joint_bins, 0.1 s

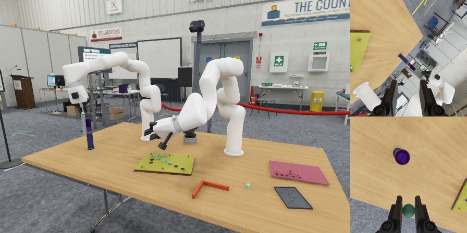R joints -11 5 -19 99 4 86 118, 465 -547 291, -14 12 -98, -51 85 17, 19. L joints 31 19 -24 110 82 73 5, 577 41 240, 2 -91 -41, 64 -30 71, 34. Camera 1371 569 547, -87 -44 -23, -45 89 -1

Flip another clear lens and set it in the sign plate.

131 128 131 128 137 128 131 28 128 128 128 128 128 128 128 97
